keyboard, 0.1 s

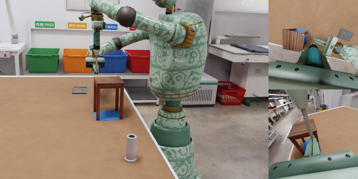R -195 379 1601, 19 34 -92, -98 -1 -20, 1. L -193 217 1590, 1 100 0, -23 0 97, 34. Base. Camera 588, 1 28 96, 100 -5 0

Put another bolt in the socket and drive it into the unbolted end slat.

R> x1 L> w1 x34
